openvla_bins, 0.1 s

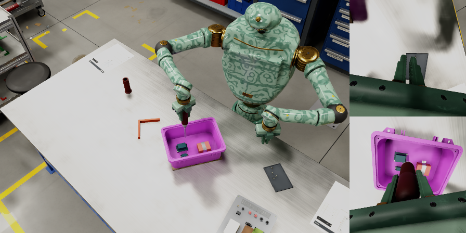R 50 0 1658, 6 65 76, 82 -47 33, 35. L 453 125 1629, 6 64 77, 100 -7 -2, 8. Base. Camera 1521, -6 -64 -76

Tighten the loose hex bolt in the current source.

128 132 133 130 139 140 52 128 128 128 128 128 128 21 128 128 128
